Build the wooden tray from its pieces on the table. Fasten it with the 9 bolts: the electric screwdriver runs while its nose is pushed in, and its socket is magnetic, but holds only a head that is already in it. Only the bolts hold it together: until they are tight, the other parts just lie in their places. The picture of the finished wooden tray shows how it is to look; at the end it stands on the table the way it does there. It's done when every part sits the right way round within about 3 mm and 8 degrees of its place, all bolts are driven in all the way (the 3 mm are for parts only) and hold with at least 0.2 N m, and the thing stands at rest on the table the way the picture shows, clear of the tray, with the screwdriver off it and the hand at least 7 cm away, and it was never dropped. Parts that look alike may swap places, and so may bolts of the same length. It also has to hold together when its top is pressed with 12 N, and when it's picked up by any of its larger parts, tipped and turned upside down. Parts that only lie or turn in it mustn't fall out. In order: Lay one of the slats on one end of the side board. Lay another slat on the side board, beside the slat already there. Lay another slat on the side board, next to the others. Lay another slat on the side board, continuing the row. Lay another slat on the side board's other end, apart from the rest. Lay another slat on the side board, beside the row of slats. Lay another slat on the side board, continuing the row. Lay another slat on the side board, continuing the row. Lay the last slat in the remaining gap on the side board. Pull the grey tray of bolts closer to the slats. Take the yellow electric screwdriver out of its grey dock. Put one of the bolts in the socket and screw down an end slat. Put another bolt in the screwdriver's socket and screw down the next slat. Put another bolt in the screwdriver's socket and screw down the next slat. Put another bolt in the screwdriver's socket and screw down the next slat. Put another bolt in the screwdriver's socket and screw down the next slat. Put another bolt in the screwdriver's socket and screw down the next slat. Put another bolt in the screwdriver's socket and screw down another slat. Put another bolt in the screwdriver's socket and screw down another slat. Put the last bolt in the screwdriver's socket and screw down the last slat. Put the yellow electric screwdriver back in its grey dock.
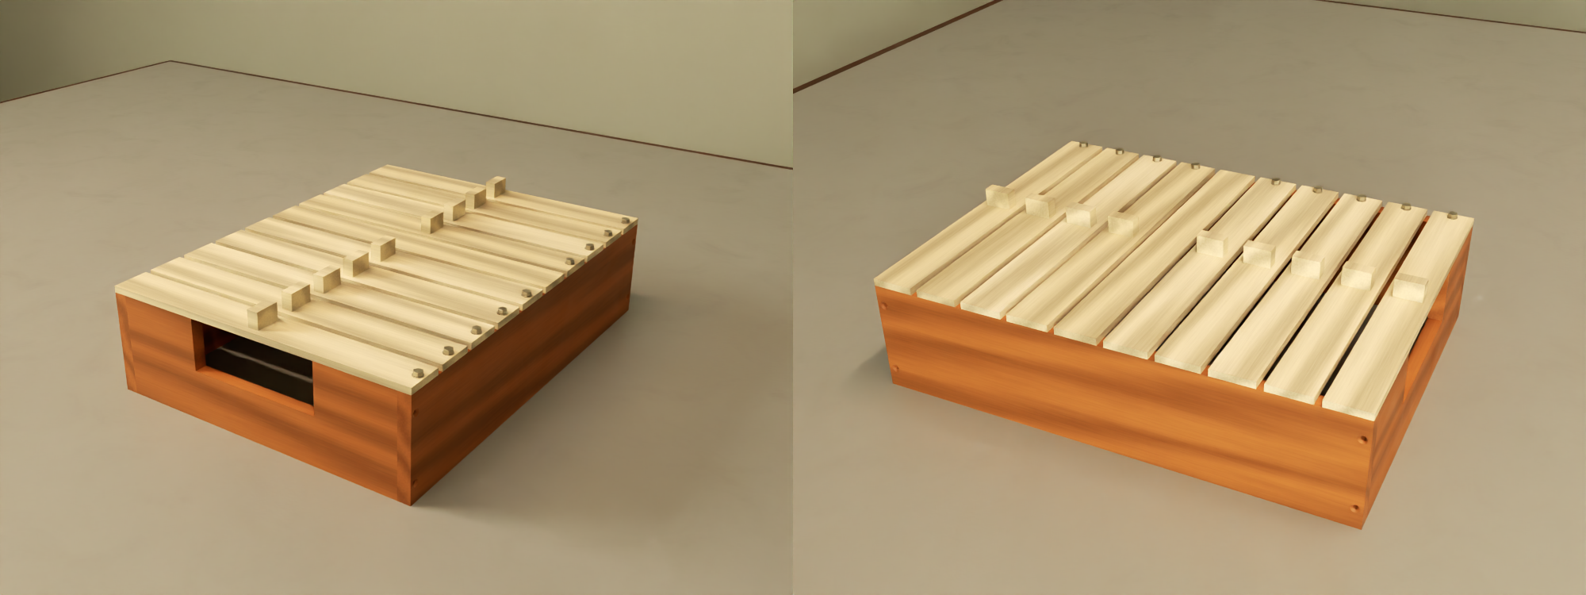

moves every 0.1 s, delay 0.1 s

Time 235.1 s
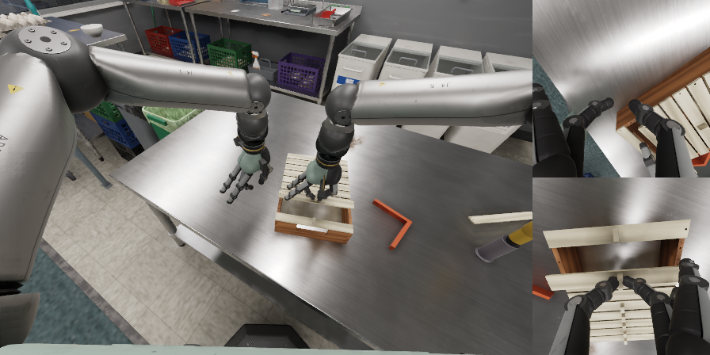C549 R538628344499600500402499518002t500488645i523586642m500508647r477584643e597530308 L492626355500600500583500556021t500520645i523397629m500481647r477397629e434526318

R501515498
R501516498500500501500
R500512498
R500507499
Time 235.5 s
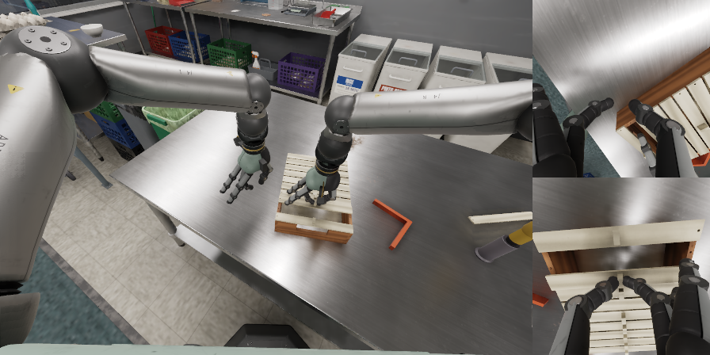C549 R539635344499600500402499518002t500488645i523586642m500508647r477584643e598534308 L492626355500600500583500556021t500520645i523397629m500481647r477397629e433526317

R499502499
R498500499
Rt500511495m500483492
R500500498m500484492
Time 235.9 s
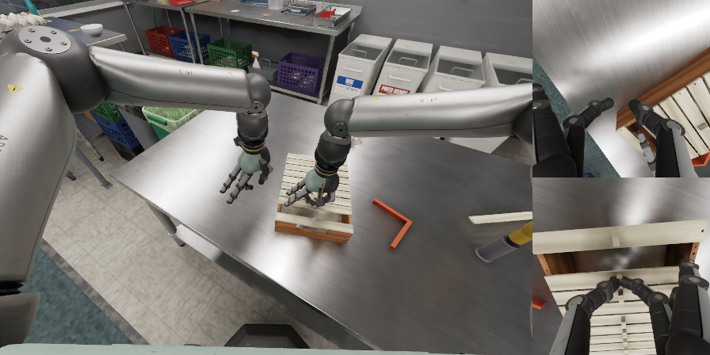C549 R538635344499600500402499519000t500490644i523586642m500504645r477584643e597534309 L492626355500600500583500556021t500520645i523397629m500481647r477397629e433526318

hold
R501499498
R501499499
R501499500
